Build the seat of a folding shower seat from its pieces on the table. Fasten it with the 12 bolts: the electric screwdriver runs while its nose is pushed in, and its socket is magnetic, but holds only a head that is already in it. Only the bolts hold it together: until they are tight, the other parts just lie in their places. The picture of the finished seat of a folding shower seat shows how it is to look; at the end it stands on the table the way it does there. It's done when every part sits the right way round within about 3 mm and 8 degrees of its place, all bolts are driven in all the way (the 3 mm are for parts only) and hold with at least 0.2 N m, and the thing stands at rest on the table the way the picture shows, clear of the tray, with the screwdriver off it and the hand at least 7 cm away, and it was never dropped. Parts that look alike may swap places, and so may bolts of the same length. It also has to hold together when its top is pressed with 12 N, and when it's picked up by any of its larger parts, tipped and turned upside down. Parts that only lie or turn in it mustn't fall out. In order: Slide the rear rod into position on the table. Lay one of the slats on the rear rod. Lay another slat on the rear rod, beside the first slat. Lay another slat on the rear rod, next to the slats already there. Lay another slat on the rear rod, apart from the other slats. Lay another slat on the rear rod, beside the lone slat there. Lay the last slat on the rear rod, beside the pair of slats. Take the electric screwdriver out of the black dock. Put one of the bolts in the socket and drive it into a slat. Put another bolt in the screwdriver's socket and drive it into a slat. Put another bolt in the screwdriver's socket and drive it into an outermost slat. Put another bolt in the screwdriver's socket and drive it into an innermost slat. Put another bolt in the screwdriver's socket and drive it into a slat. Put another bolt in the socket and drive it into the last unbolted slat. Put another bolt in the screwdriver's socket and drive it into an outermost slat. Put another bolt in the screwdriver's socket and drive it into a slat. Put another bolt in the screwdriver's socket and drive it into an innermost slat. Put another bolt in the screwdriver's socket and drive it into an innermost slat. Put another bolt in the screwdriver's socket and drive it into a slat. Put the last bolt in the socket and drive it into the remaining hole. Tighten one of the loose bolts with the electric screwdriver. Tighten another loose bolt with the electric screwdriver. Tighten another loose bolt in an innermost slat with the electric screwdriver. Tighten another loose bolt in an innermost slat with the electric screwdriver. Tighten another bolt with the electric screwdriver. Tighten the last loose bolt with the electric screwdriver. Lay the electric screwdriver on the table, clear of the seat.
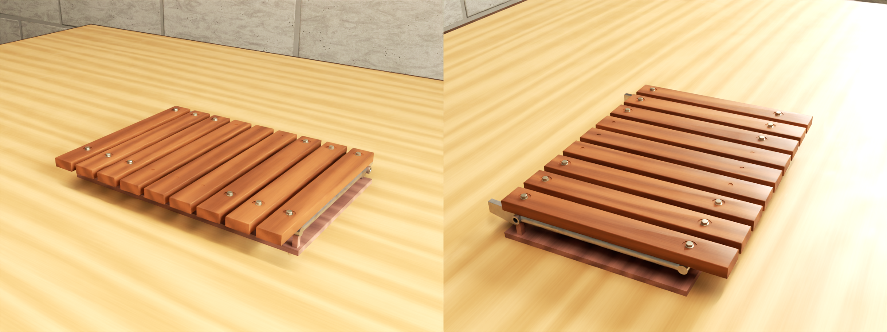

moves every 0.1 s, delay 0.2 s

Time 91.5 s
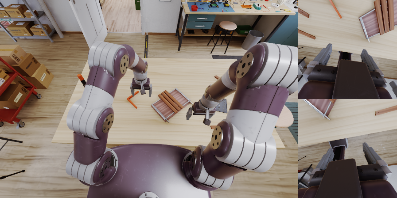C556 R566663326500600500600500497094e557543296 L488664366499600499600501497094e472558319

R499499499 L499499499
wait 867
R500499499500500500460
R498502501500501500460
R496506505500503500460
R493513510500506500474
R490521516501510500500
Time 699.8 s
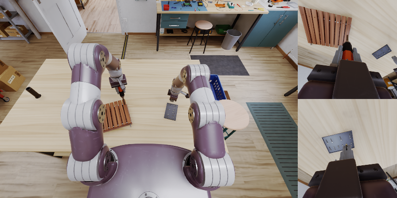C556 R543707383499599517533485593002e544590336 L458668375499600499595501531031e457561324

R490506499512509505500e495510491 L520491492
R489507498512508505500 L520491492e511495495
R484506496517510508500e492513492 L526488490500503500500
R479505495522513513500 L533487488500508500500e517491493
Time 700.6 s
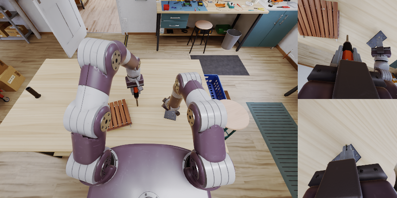C556 R531712381492578562567458561002e537599332 L481660367499600500598501519031e468555317

R460491472519501526500 L515495493500531499500
R461489468518499526500 L513495493500527499500
R463489466515496525500 L510496495500519500500
R465488466512494523500 L507498497500512500500
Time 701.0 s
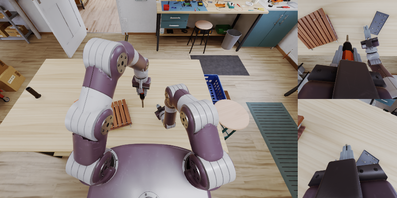C556 R513709370473545585587473542002e525617325 L491658363499600499595500470031e473554314

R470490473510493520500 L504498498500506500500
R473492481507493516500 L501498499500502500500
R478496491504495510500
R483498501503497505500
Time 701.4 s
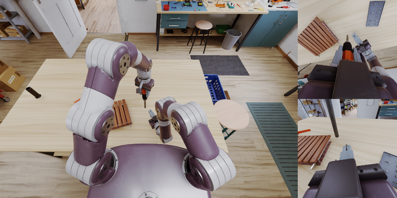C556 R498705358456518588589495546002e517628318 L493657362499600499589500455031e474554314

R489499505
R494500506500500501500
hold
R500500500
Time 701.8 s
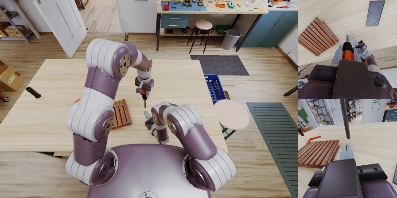C556 R492704358452512587587499549002e515630317 L493657362499600499589500455031e474554314

hold
hold
R500499499
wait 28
L500498498
L500499497
L499500496
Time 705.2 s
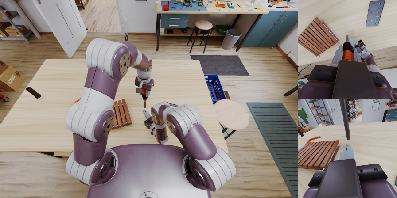C556 R492704359452512587587500549002e515630317 L493657362499600499589500455031e474554314

L499501495
L499501495
L498502494
L498502495
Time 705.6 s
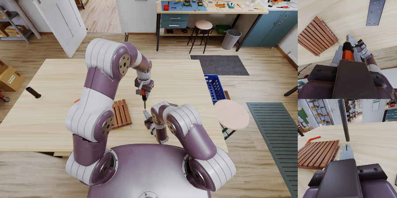C556 R492704359452512587587500549002e515630317 L493658361499600499589500455031e474554314

L499501496
L500501496
L500501498
L500500499
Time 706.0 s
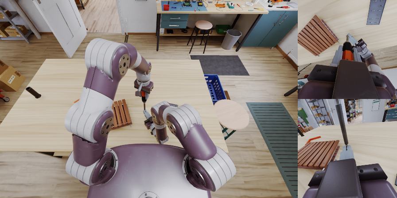C556 R492704359452512587587500549002e515630317 L492660359499600499589500455031e474554313

L500500500
L500501500
hold
R500498499 L500498499
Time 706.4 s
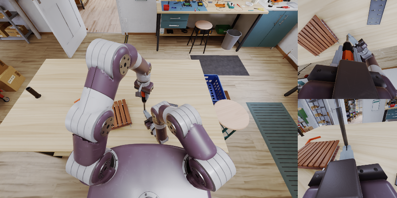C556 R492704359452512587587500549002e515630317 L492661360499600498589500455031e474554314

hold
hold
hold
hold
hold
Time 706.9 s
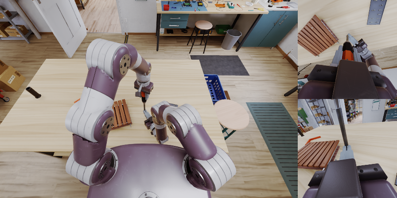C556 R492704359452512587587500549002e515629317 L492661360499600498589500455031e474554314

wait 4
L500499499
hold
L501499498
hold
hold
L502499499
L502499500
hold
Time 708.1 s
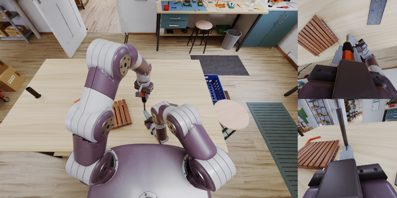C556 R492704359452512587587500549002e515629317 L492661359499600499589500455031e474554314

L500499501
hold
L500499500501501499500
L500499499502506499500
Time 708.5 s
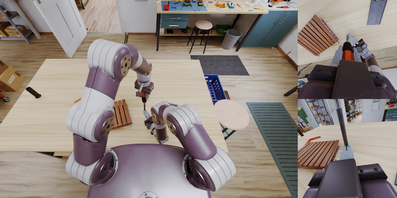C556 R492704359452512587587500549002e515629317 L492661360499600498589500455031e474555314

L500499498502514499500
L501499498501528499500
L501499499501540500500
L501499499501546500500
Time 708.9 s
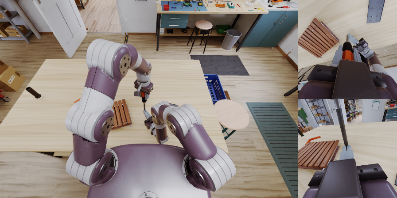C556 R492704359452512587587500549001e515629317 L492661360499600499584500445031e474554314

L501499499501547499500
L501499499500547499500
L501499499500542499500
L500500499501508499500
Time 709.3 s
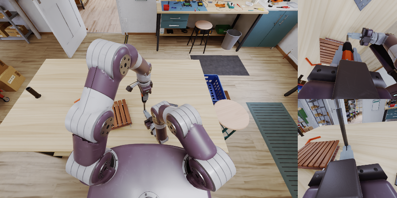C556 R492704359452512587587500548002e515629317 L492661359499600499522499403031e474554314

L500500499501469499500
L501499499501451500500
L501500499501448500500
L500500499501448499500
